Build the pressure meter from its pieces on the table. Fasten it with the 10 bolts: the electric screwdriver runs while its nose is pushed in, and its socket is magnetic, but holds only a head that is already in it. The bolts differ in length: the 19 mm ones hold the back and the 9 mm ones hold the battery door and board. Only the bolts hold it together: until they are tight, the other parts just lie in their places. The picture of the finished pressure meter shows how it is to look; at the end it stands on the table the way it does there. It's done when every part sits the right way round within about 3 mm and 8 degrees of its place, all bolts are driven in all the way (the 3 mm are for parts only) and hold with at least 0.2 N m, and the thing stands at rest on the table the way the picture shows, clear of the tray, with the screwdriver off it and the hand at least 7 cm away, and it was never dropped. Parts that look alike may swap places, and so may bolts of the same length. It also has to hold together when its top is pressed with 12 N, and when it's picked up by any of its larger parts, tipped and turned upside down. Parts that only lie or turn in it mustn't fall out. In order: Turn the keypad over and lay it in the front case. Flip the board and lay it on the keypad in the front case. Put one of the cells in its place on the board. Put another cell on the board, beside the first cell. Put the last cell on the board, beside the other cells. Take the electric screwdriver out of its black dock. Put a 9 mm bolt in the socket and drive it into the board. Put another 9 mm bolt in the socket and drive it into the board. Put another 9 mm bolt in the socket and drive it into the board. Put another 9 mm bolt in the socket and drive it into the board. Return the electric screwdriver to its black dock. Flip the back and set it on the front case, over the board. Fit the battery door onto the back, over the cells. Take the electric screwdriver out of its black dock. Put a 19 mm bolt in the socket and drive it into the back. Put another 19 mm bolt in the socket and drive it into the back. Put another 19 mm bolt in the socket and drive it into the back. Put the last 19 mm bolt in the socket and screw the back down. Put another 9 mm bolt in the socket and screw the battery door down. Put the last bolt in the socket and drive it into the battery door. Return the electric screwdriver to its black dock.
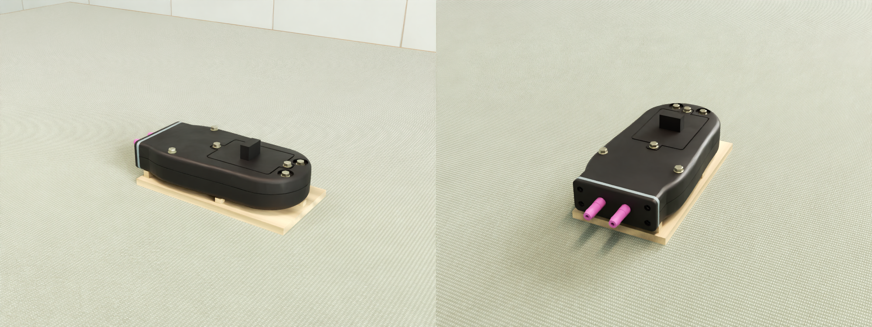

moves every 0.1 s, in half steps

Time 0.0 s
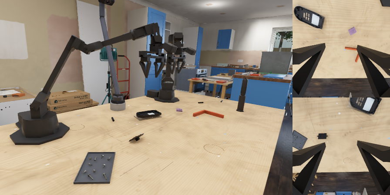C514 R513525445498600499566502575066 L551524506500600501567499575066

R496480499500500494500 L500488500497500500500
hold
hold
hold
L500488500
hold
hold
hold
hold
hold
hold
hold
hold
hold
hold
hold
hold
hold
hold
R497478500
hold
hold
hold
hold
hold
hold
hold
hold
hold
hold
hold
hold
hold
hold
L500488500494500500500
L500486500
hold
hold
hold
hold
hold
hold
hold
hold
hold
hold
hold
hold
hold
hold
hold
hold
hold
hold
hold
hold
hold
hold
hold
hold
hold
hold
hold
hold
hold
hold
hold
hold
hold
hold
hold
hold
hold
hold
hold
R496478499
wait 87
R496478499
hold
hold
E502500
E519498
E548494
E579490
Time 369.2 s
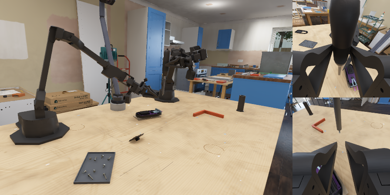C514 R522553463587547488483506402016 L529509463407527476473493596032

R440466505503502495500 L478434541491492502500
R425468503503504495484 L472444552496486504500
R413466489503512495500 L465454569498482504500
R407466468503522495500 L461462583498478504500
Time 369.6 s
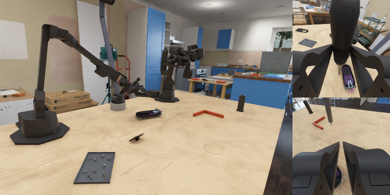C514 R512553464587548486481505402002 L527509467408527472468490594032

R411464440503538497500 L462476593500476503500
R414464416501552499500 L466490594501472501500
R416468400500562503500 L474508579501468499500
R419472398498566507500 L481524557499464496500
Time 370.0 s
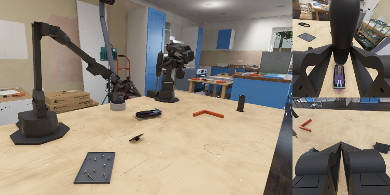C514 R499551453580549466459504409000 L522513479413530461455484588032

R434478420498564510500 L491540526498462491500
R456484454501560510500 L503552500496460490500
R491482502505554506500 L510564481498464489500
R525490542507546505500 L514572474501470489500
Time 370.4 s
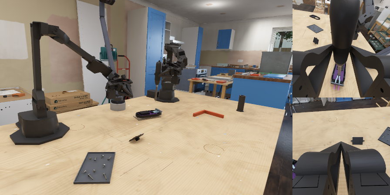C514 R491550443561553441431500428000 L522526480424536446438485577032

R551500575510540505500 L511560479500478492500
R564508593511536503500 L506554486502486496500
R569520602514534504500 L500538492
R566532604514532504500 L499520496
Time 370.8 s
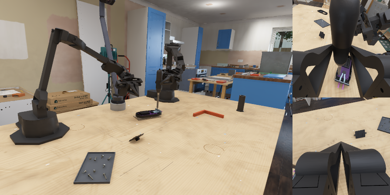C514 R499552455546558432417500444000 L524536477431541439430487571032

R561542604515530505500 L497506497
R552550604517528507500
R544558597518526508500
R535564590518524508500
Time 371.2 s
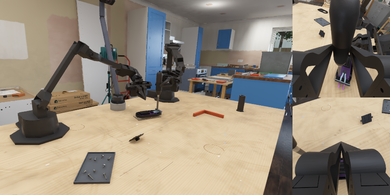C514 R507561470533565431409501458000 L524538477432541439430487570032

R525566577515520508500
R519564563514516506500
R512554546510512505500
R507542532507508502500
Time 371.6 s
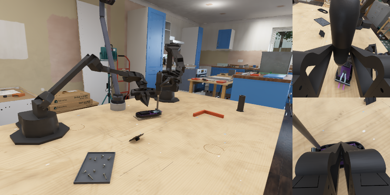C514 R510572480522570433406498467000 L524538477432541439430487570032

R506528522
R506516513506502497500
R504508507503500497500
R503504503503500497500
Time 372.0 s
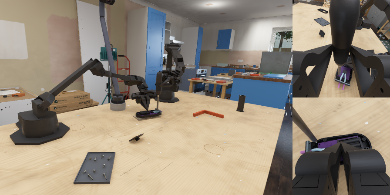C514 R510578482520571433405497469000 L524538477432541439430487570032

R501500501501500499500
hold
hold
hold
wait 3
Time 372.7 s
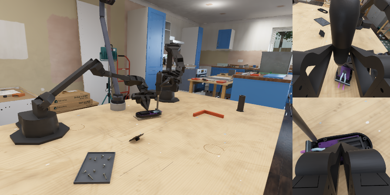C514 R511578482520572433405498469000 L524539477432541439430487570032

hold
hold
hold
hold
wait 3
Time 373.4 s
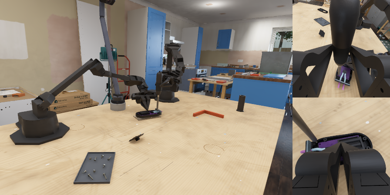C514 R511578482520571433405498469000 L524539477432541439430487570032

hold
hold
hold
hold
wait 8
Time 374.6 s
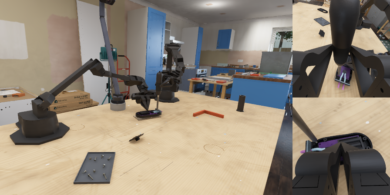C514 R511578482520571433405498468000 L524539477432541439430487570032

hold
hold
hold
hold
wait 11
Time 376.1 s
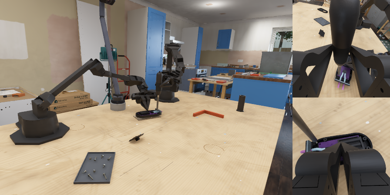C514 R511578482520571433405498468000 L524539477432541439430487570032

hold
hold
hold
hold
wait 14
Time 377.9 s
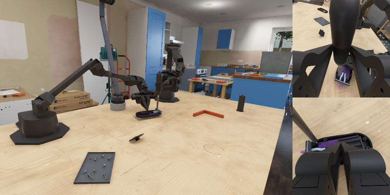C514 R511578482521571433405498468000 L524539477432541439430487570032

hold
hold
hold
hold
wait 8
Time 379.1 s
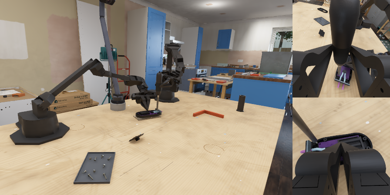C514 R511578482521571433405498468000 L524539477432541439430487570032

hold
hold
hold
hold
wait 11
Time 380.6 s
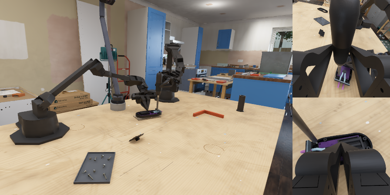C514 R511578482521571433405498468000 L524539477432541440430486570032

hold
hold
hold
hold
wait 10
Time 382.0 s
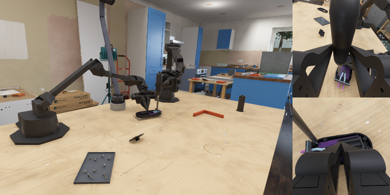C514 R511578482521571433405498468000 L524539477432541440430486570032

hold
hold
hold
hold
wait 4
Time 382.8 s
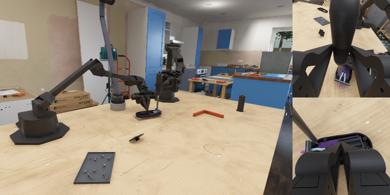C514 R511578482521571433405498468000 L524539477432541440430486570032

hold
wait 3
L502488496
L504496496496498501500
L504500496
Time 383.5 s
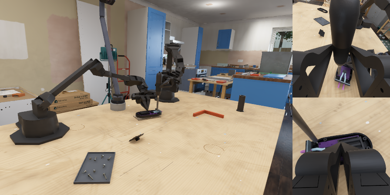C514 R511578482521571433405498468000 L524540477432541439430487570032

L500502497499498501500
L500502497
L499498499
L497498500
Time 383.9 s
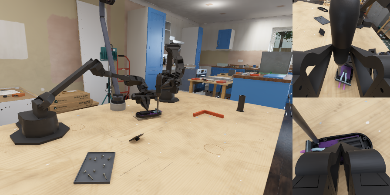C514 R511578482521571433405498468000 L524541477432541439430487570032

L496496498
L496496498
L496496498
L499492496496500501500
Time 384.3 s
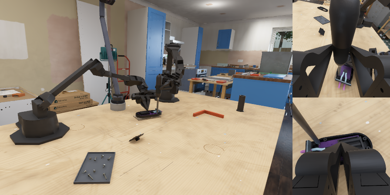C514 R511578482521571433405498468000 L524542477432541439430487570032

L499484490494500503500
L501482489
L501480489493500501500
L499476487
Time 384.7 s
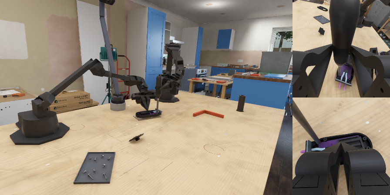C514 R511578482521571433405498468000 L524543477432541440430487570032

hold
L500468494490498501500
L501460504484498501500
L504458513482498500500
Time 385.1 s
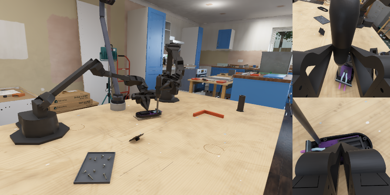C514 R511578482521571433405498468000 L524543477432541439430487570032

L503456521477498502500
L503454524474498501500
L504454526474498501500
L503456524476498503500
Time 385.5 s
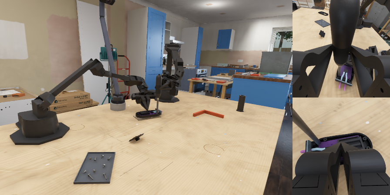C514 R511578482521571433405498468000 L524543480432536436430493571032

L503458524476498503500
L503460521479498503500
L502460517481500503500
hold
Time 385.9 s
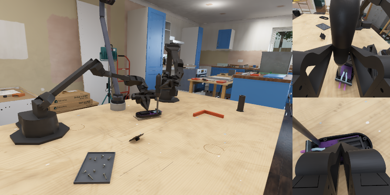C514 R511578482521571433405498468000 L524543482432532434430498571032

hold
hold
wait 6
L501464504
R499502501 L500478506494498500500
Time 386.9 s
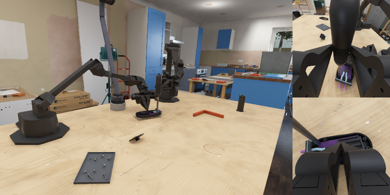C514 R511578482521571433405498468000 L524543483432531434430498571032

R499504501 L500494508499500499500
R496508501503500503500 L500506508500500497500
R496512501 L500516508504500496500
R494516503 L500526508506500495500
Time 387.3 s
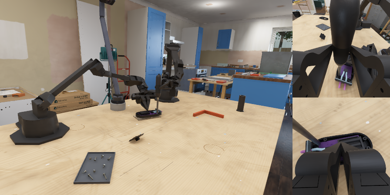C514 R511578482521571433405498468000 L524543483432532434430499571032

R491520502503500506500 L501534510509500495500
L499538511510502496500
R493522504 L501542513512502495500
L499542511
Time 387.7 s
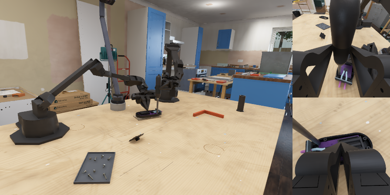C514 R511578482521571433405498468000 L524544483432532434430499571032

hold
hold
hold
L499542511
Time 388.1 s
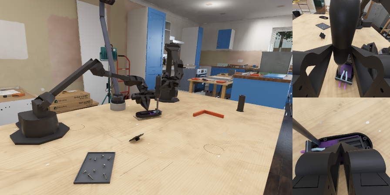C514 R511578482521571433405498468000 L524544483432532434430499571032

hold
hold
L499542511
hold
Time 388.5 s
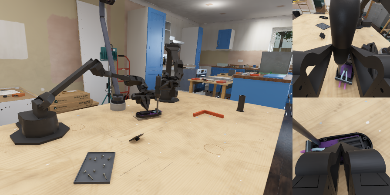C514 R511578482521571433405498468000 L524544483432533434430499571032

hold
L501544510
hold
hold
